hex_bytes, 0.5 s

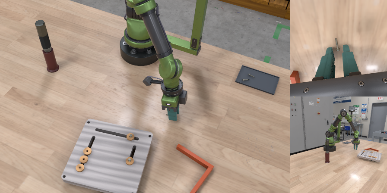R 105 938 694, 12 99 -3, 30 0 95, 20. Camera 957, 0 77 64, 100 -1 0

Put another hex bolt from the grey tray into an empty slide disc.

8147FA7D6807C8B803C39
